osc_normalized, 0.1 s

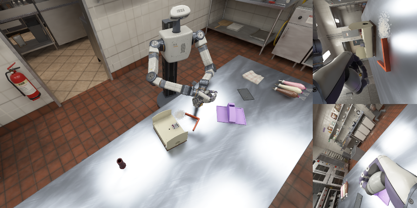R 737 17 272, -2 100 -5, 97 1 -25, 0, tips 15 30 122, 20 38 120, 5 36 119, -10 39 73, -22 37 72. L 687 -63 99, 87 -7 -49, -1 99 -16, 0, tips 17 -40 106, 19 -52 108, 7 -43 70, -9 -40 63, -22 -39 56. Base. Camera 1346 -597 1075, -64 17 -75, 32 94 -7

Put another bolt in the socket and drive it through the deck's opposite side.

[-0.001, 0.002, 0.011, 0.000, 0.000, 0.000, 1.00, 0.000, 0.000, 0.000, 0.000, 0.000, 0.000, 0.000, 0.000, 0.000, 0.000, 0.000, 0.000, 0.000, 0.000, 0.000, 0.000, 0.000, 0.000, 0.000, 0.000, 0.000, 1.00, 0.000, 0.000, 0.000, 0.000, 0.000, 0.000, 0.000, 0.000, 0.000, 0.000, 0.000, 0.000, 0.000, 0.000, 0.000, 0.000, 0.000, 0.000]
